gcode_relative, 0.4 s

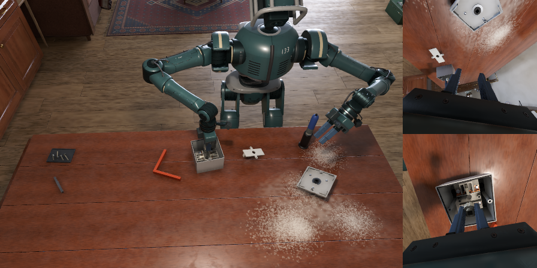R 400 -285 112, 1 0 -100, 98 19 1, 22. L 479 152 240, 30 -65 -70, 92 -1 40, 40. Base. Camera 1177 -335 1121, -64 2 -77, 4 100 -1

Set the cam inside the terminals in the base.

T1 G91 G1 X0.0 Y-1.0 Z-44.0 A-0.1 B0.3 C-0.7 S0.4
